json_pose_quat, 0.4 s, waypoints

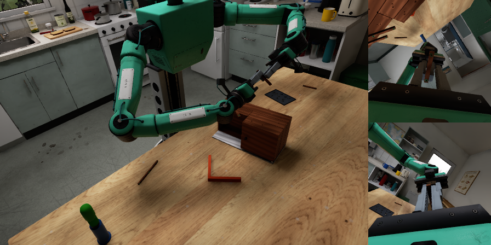R 545 -17 1110, -1 94 34, 71 -24 66, 9. L 565 6 1100, 0 -94 -34, 71 -24 66, 26. Base. Camera 1002 -740 1544, -63 47 -61, 65 75 -10
{"right": {"position": [0.545, -0.017, 1.110], "rotation": [0.317, -0.220, -0.530, -0.755], "gripper": 0.009}, "left": {"position": [0.565, 0.006, 1.100], "rotation": [0.529, 0.757, 0.314, -0.221], "gripper": 0.026}, "base": [0.000, 0.000, 0.000]}

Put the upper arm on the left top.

{"right": {"gripper": 0.000}, "left": {"position": [0.564, 0.006, 1.100], "rotation": [0.529, 0.758, 0.313, -0.217], "gripper": 0.000}, "base": [0.000, 0.001, 0.000]}
